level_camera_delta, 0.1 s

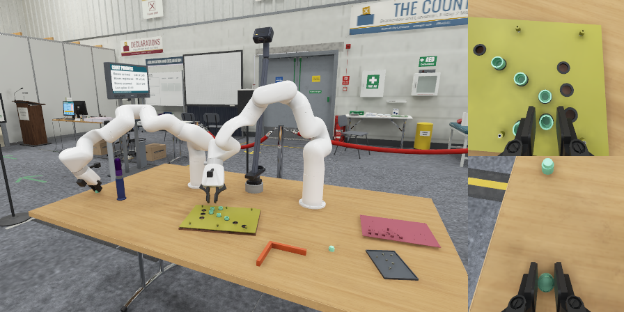R -767 514 1469, 17 82 55, 96 -1 -29, 19. L -105 473 1197, -6 82 -56, -99 0 11, 24. Camera 547, 0 23 97, 100 1 0

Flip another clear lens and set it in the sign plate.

R500486497499500500492 L506490489506495496510
